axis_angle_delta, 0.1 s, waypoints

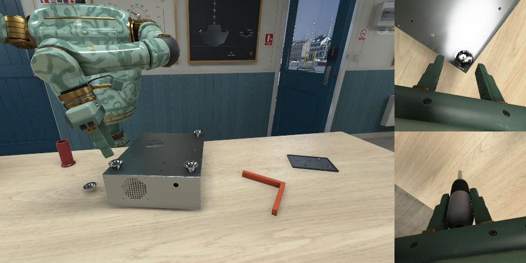R 429 -244 331, 1 0 -100, 54 84 0, 31. L 529 168 167, -5 29 -96, 98 18 0, 52. Base. Camera 979 330 364, -93 13 -35, 15 99 -1

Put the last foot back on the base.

right position: -0.1 0.1 0.0; rotation: -0.69 0.72 0.07 0.4; gripper: 0.0
left position: -3.8 -8.2 -6.3; rotation: -0.11 -0.07 0.99 24.3
base: 0.0 -0.1 0.0
